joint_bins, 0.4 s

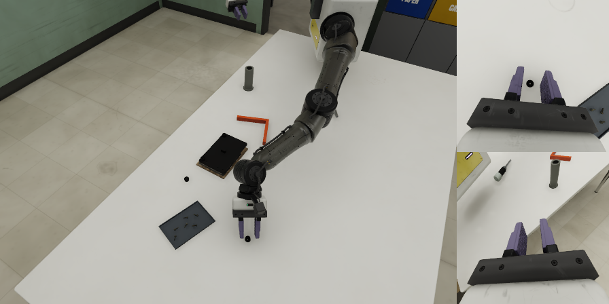R joints 84 58 -84 110 149 -66 -77, 424 -155 187, -38 82 -43, 90 43 0, 27. L joints 57 72 -56 33 43 -59 -115, 379 944 54, -3 70 -71, 100 5 1, 32. Torso joints 180. Base. Camera 418 1364 865, 3 -67 -74, -100 -5 0

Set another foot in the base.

128 128 128 128 128 128 128 72 127 126 128 124 129 131 126 88 128 128 128 128
